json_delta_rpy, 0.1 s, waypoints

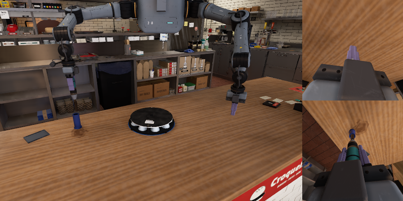R 455 -510 269, 0 0 -100, 98 20 0, 36. L 520 400 148, 0 0 -100, -46 -89 0, 0. Base. Camera 1440 -32 597, -92 -2 -38, -3 100 0

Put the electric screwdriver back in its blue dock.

{"right": {"position": {"x": -0.2, "y": -4.2, "z": -3.4}, "rotation": {"roll": -0.1, "pitch": 0.0, "yaw": 0.2}, "grip": 0.01}, "left": {"position": {"x": -0.3, "y": -1.2, "z": 0.0}, "rotation": {"roll": -0.2, "pitch": 0.3, "yaw": -0.1}}, "base": {"forward": -0.2, "left": 0.2, "turn_left": 0.0}}
